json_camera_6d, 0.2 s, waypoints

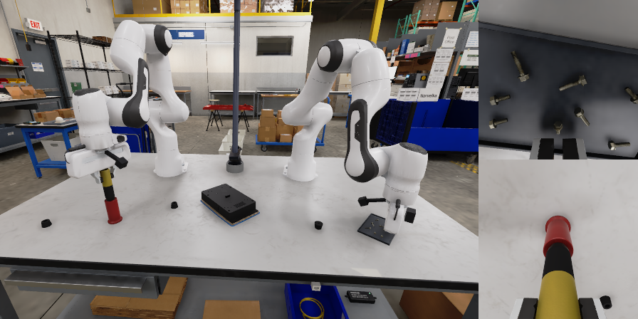R -457 60 750, -1 94 33, -40 30 -87, 30. L 510 228 743, -1 94 34, 59 -27 76, 6. Camera 487, 1 -94 -34
{"right": {"position": [-0.457, 0.060, 0.750], "rotation": [0.917, 0.140, -0.374, -0.399, 0.304, -0.865], "gripper": 0.030}, "left": {"position": [0.510, 0.228, 0.743], "rotation": [-0.805, -0.207, 0.556, 0.593, -0.268, 0.759], "gripper": 0.006}}

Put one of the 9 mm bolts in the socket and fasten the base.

{"right": {"position": [-0.457, 0.060, 0.750], "rotation": [0.917, 0.141, -0.373, -0.399, 0.310, -0.863], "gripper": 0.000}, "left": {"position": [0.510, 0.231, 0.744], "rotation": [-0.805, -0.206, 0.556, 0.593, -0.269, 0.759], "gripper": 0.008}}
